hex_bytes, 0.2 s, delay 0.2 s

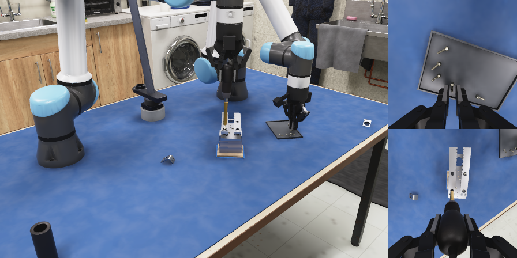R 97 309 1017, -1 100 0, 100 1 -6, 35. L 364 555 1185, 0 100 0, -41 0 91, 10. Camera 592, -1 44 90, 100 1 0

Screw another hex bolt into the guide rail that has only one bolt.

7FF804843800800800B568037FA807800800800E10
